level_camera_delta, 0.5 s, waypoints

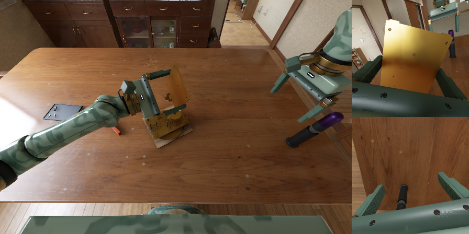R 342 314 272, 0 100 0, -26 0 97, 110. L -2 301 315, 91 0 42, 36 50 -79, 107. Base. Head 0 55. Camera 537, 0 82 57, 100 0 0

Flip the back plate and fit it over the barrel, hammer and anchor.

R500500500 L504516487484499516490 B500500500
